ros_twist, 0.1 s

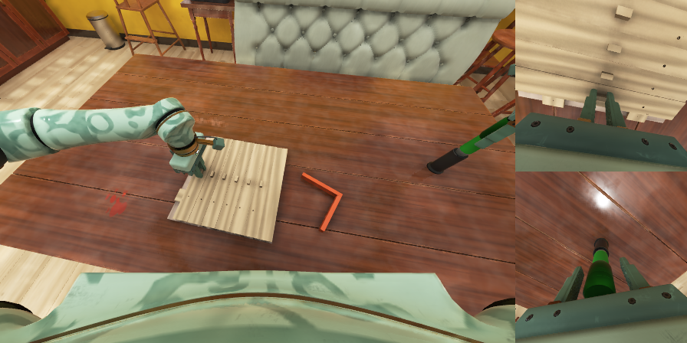R 478 -602 159, -1 1 -100, 61 -79 -1, 66. L 446 180 33, 0 0 -100, -98 22 0, 17. Base. Head 0 60. Camera 174 0 500, 50 0 -87, 0 -100 0

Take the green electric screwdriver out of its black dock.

right_twist: {linear: {x: 0.001, y: 0.000, z: -0.021}, angular: {x: 0.00, y: 0.00, z: 0.00}}
right_gripper: {position: 0.066}
left_twist: {linear: {x: 0.000, y: 0.000, z: 0.000}, angular: {x: 0.00, y: 0.00, z: 0.00}}
left_gripper: {position: 0.010}
cmd_vel: {linear: {x: 0.000, y: 0.000}, angular: {z: 0.00}}
head: {pan: 0.00, tilt: 0.00}
